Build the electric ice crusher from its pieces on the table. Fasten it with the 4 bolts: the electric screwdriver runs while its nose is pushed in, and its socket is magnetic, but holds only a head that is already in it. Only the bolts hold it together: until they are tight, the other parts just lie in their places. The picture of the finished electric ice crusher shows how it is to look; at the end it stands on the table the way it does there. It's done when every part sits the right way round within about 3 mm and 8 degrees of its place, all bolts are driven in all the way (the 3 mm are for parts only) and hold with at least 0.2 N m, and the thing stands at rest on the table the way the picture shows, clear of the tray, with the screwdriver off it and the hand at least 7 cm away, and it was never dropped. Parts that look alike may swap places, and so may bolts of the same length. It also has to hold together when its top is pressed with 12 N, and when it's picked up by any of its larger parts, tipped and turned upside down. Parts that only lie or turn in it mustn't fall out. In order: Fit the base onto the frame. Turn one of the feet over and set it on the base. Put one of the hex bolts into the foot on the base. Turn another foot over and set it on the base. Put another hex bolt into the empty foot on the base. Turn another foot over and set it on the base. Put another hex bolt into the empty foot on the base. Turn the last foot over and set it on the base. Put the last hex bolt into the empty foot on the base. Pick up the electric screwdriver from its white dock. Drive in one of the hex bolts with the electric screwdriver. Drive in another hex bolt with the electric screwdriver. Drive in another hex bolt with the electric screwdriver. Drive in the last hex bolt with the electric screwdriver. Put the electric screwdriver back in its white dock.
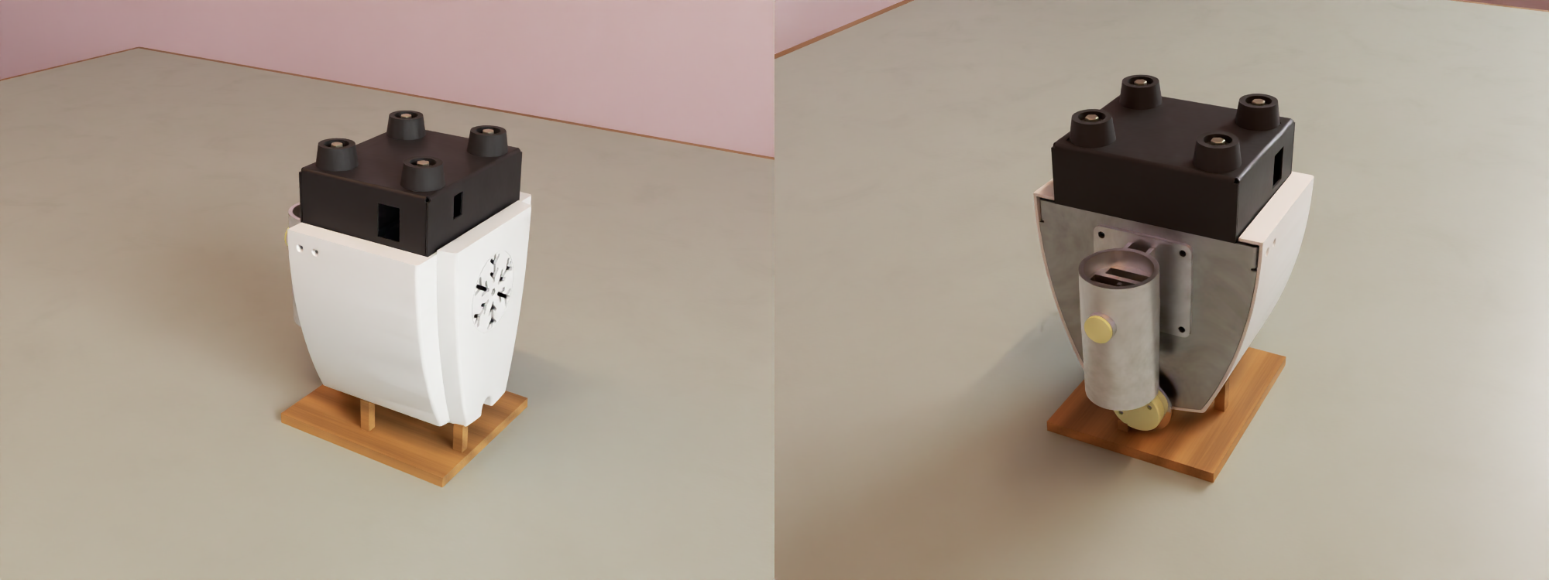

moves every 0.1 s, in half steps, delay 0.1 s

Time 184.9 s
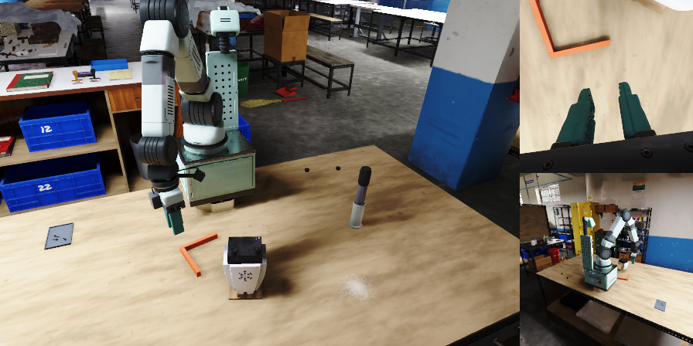C531 R443654433509599494552490415030e442527480

R400524533498532491500
R402524536499532489500
R398526534499532489500
R403526532499530489500
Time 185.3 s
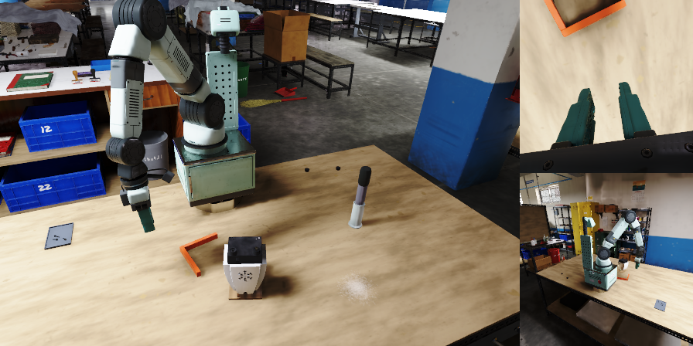C531 R422659440514598490530486406030e425530484

R401526531501530490500
R403526532501530490500
R402528534501530488500
R402530534501530488500
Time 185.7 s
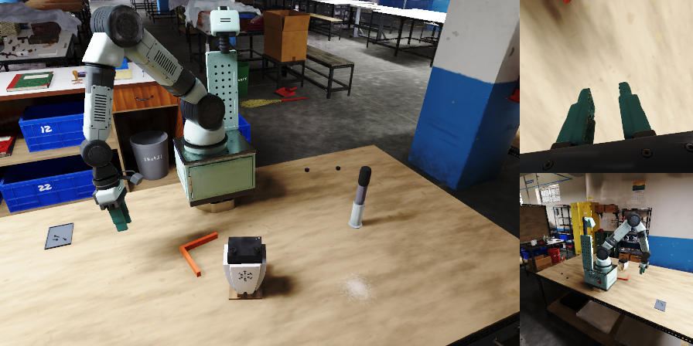C531 R402665447519597486507485401030e408535488

R400530535501530488500
R404530534501530488500
R404530534501530488500e437548529
R404532534503530488500
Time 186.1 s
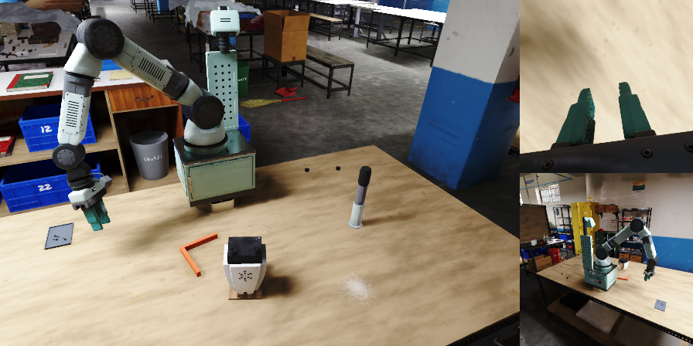C531 R381671454525595482484486402030e394544494

R402534534504530487500
R408534529504528487500
R407536531504528487500
R409538531504530487500
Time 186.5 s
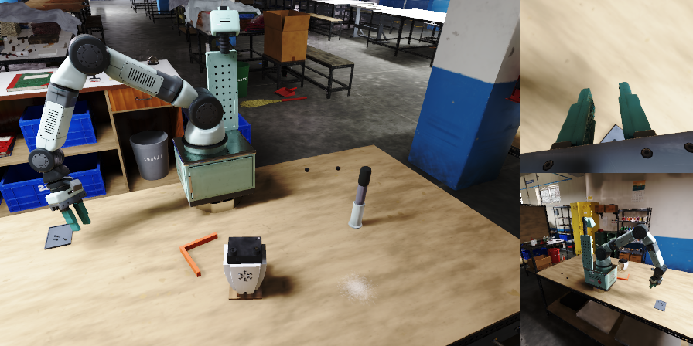C531 R362678461530593479463491408030e382555498

R416540529504528487500
R432538524503524488500
R451534517502518492500
R468528509501510496500
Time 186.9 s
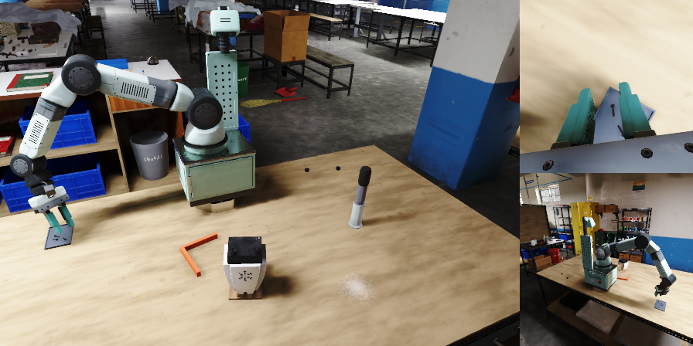C531 R345686467535590475445498416030e373570501

R482522503501504498500
R494512500
R498506501
hold
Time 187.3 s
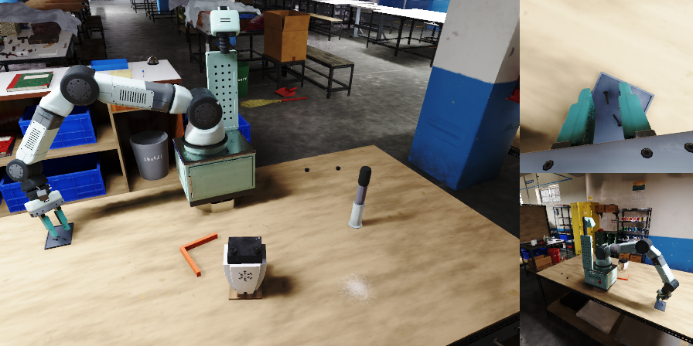C531 R340690468536590474441500419030e370577501

hold
hold
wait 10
R501502498500500500480
R503504497
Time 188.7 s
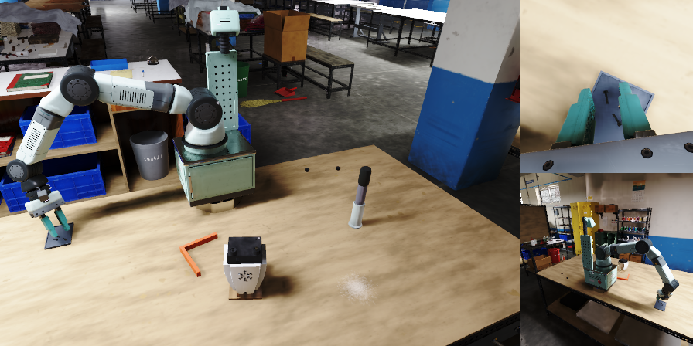C531 R340690469536590474441500419030e370577501

R506508495
R509512497
R510516495500502500500
R510516495
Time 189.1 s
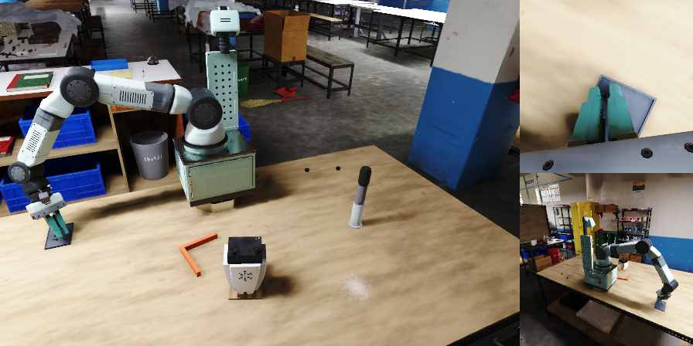C531 R341692468536590474441500419010e370577501

R507514496
R505510497
R503508497
hold
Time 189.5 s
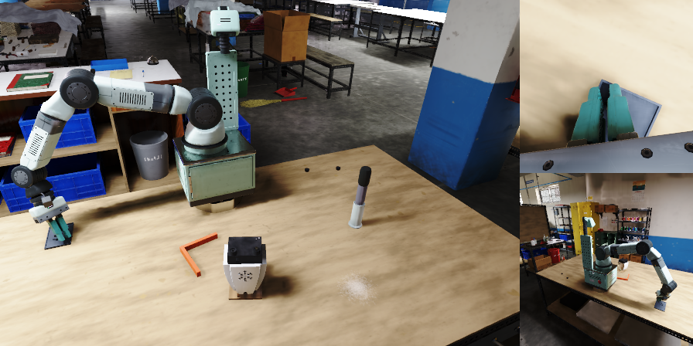C531 R343695467535590474441500420010e370579500

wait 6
R499500502
R501502502
R501504502
R500504500
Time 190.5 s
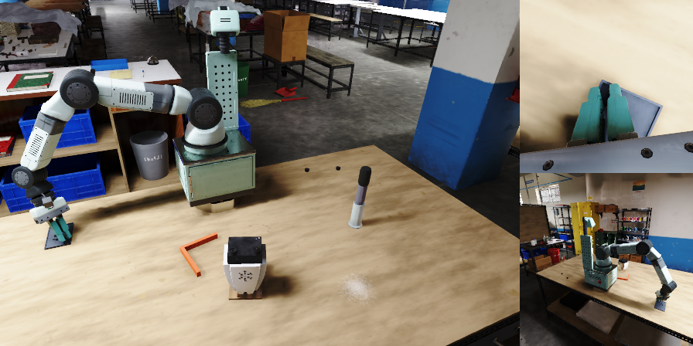C531 R343696467535590474440500420010e370579500

hold
R500502500
R500504500
R500504500
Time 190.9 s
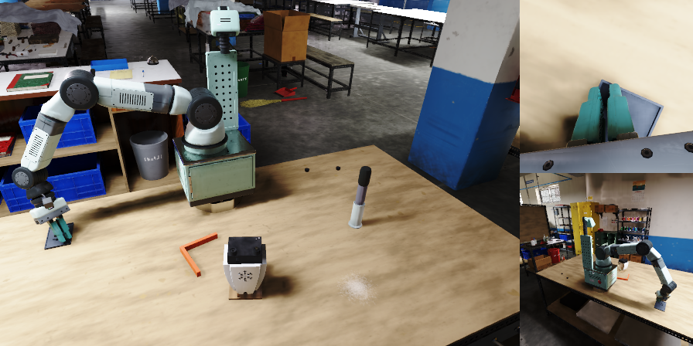C531 R343696467535590474440500420010e370580500

hold
R500502500
R500504500
R500500500
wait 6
R500500500500500500497
hold
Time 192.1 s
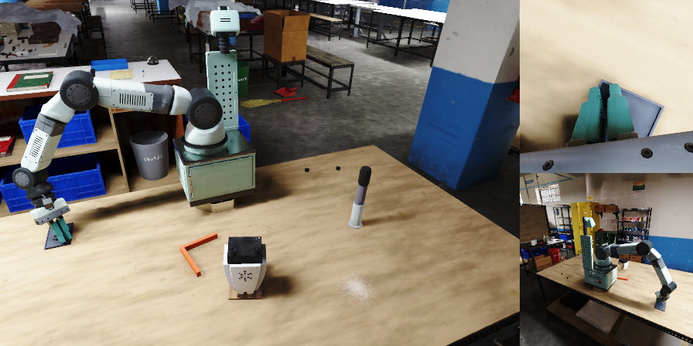C531 R343697467535590474440500420010e370580500

hold
hold
R500500500500500500497
hold
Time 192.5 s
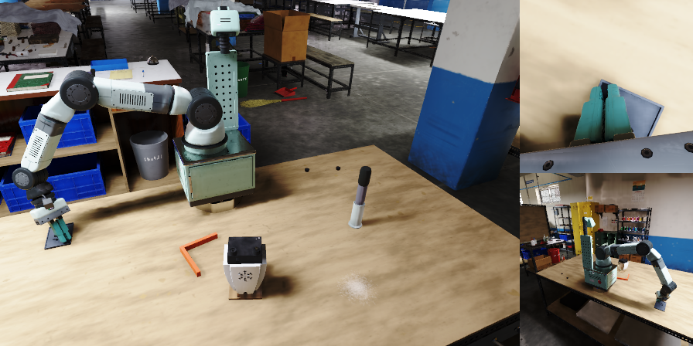C531 R343697467535590474440500420006e370580500

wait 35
R500496500
R504484499
R516470494
R535456487501500498500
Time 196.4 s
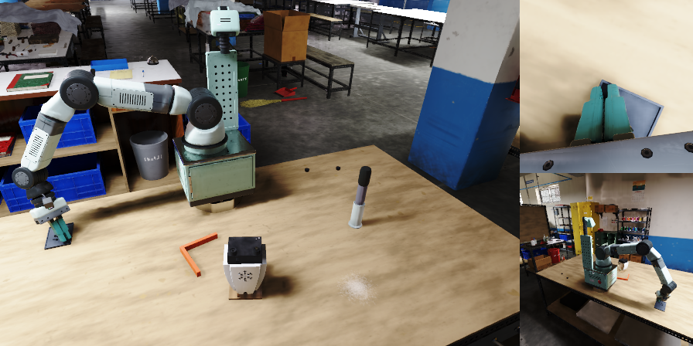C531 R343695467535590474440500420006e370579500

R558446482500498494500
R580444478500492487500
R593446473499488481500
R596450472499486475500
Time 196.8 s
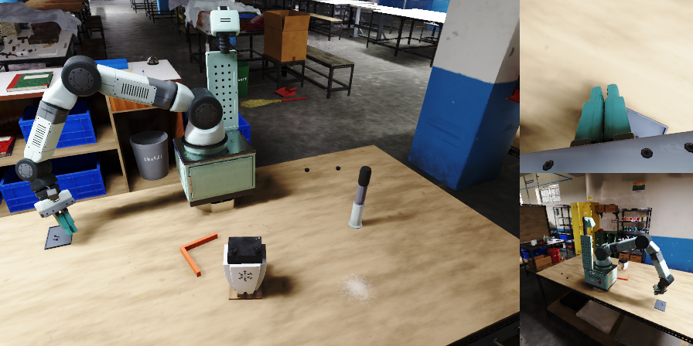C531 R354685463540588474442502418006e375567498

R598454473496484470500
R597456475496484470500
R600456473495484467500
R598456473495484469500
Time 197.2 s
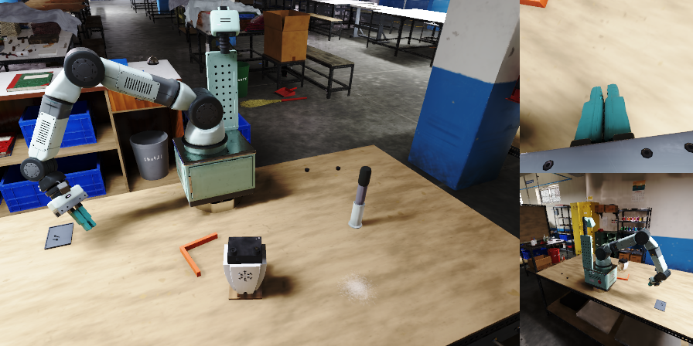C531 R375675458558578478452511413006e379562495

R597458475495484469500
R598458473495486469500e505500491
R596458472493486467500
R595458474493488469500
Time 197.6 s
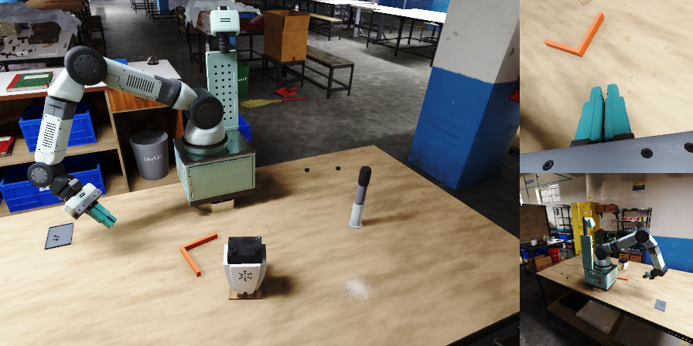C531 R396666452576563483466516408006e382560493

R595458474491488468500
R597460475491490468500
R595462474491490468500
R596462470491490468500
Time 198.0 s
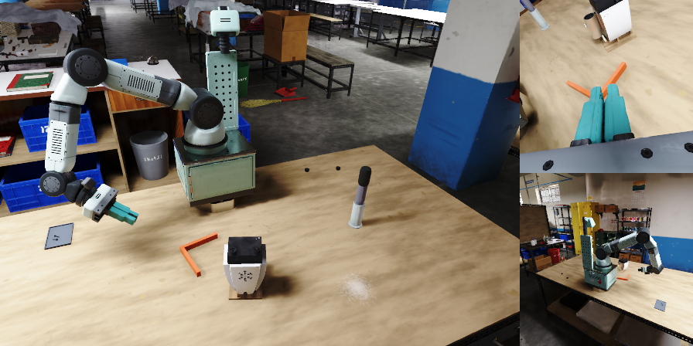C531 R416657446589543487478517404006e382561490

R596464470491492468500
R596466472489492467500
R596468472489494467500e494540477
R596470472489494467500
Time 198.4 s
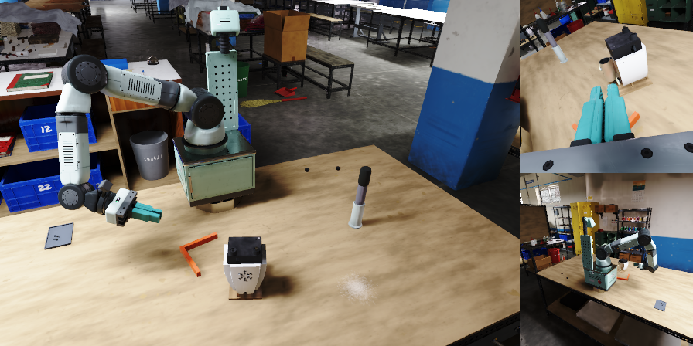C531 R436650440597520491488514402006e383566485

R596474470489496467500
R599480469489496467500
R596490470491496468500
R592498471491498468500
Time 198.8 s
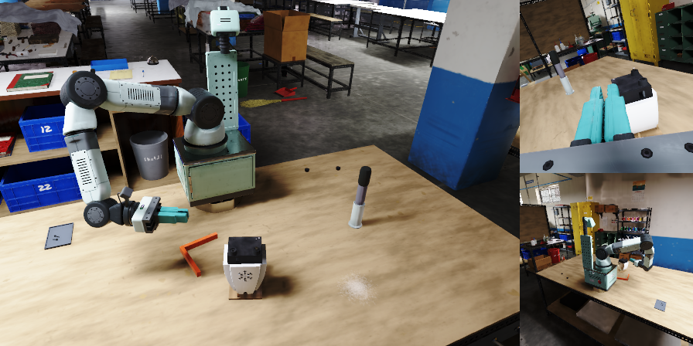C531 R457644434600496494494508400006e383577477

R585508473491500468500
R568514481491500474500
R551518488493500481500
R533518493497500489500
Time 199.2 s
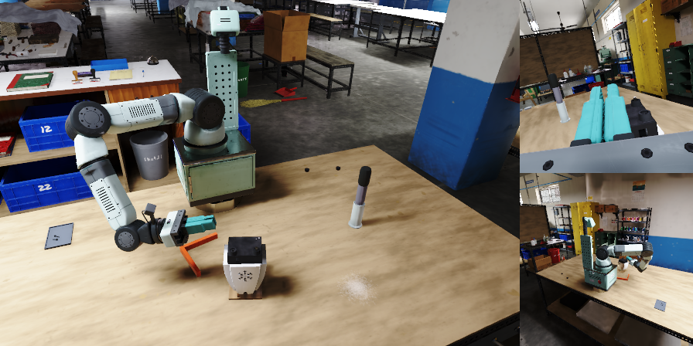C531 R474645428597474497497502400006e386595468

R520516496
R509510498
hold
R500502500
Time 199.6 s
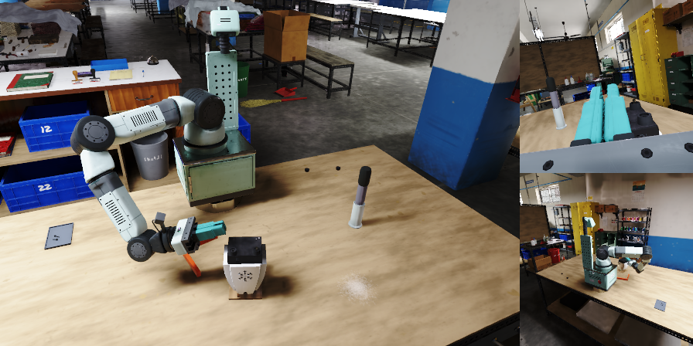C531 R479648427595469497497501400006e388602465

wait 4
R500500500498500499500
hold
R501500498
R502500494
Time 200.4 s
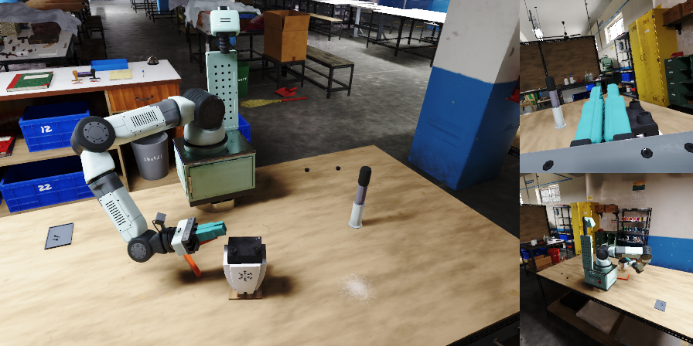C531 R479649427595469497497500400006e388602465

R505500491
R508500486
R513500479e506510493
R514502475
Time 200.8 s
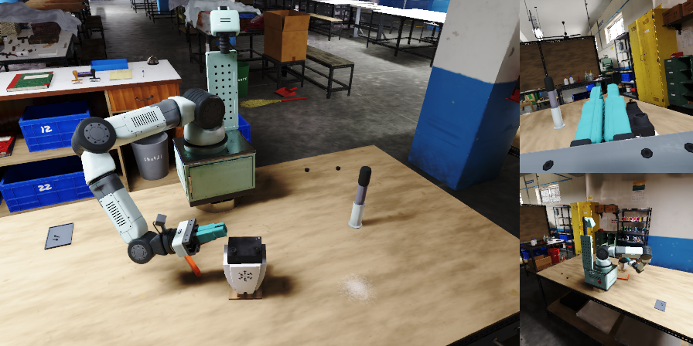C531 R480649426595469497497500400006e389603464

R514504473
R514504473
R511504476
R510506480
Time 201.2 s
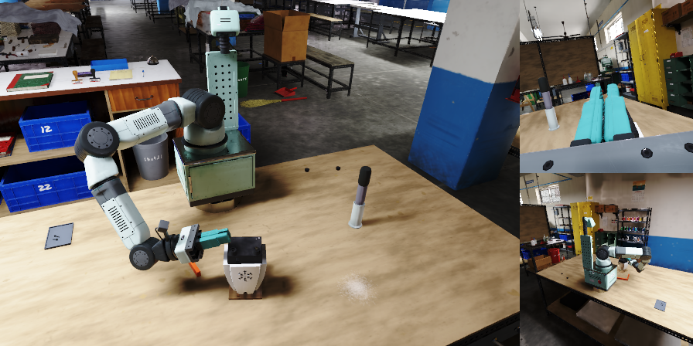C531 R483649420595469497497500400006e392605461

R506508485
R505510491
R502508494
R501506496
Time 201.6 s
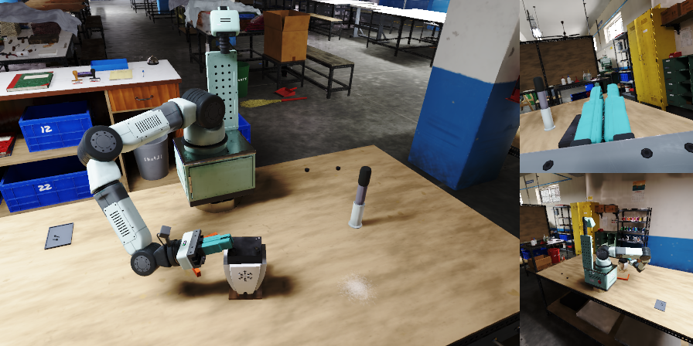C531 R485651417595469497497500400006e394607459

hold
R500502500
hold
hold
hold
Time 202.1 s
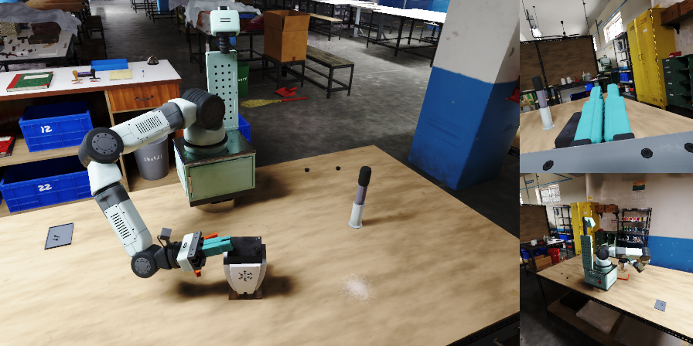C531 R485652416595469497497500400006e395608459

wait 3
R500502500
hold
hold
R500502500
hold
hold
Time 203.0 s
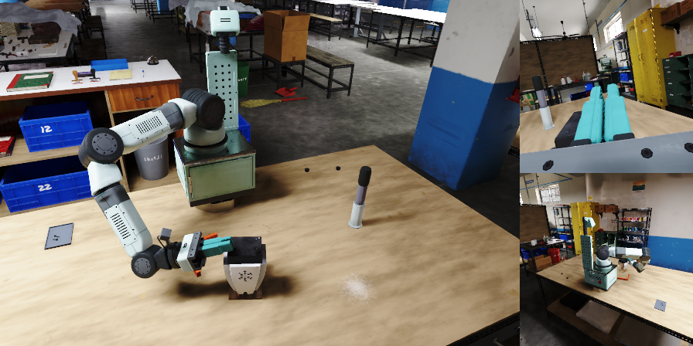C531 R485652416595469497497500400006e395608459

R502502501
hold
hold
R499502502
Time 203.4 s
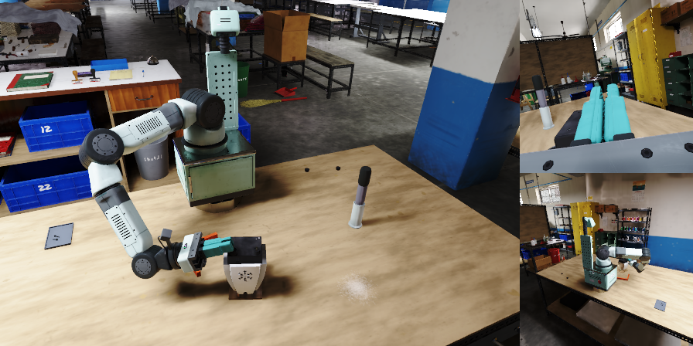C531 R485652416595469497497500400006e395609459

R498502501
hold
R499502498
hold
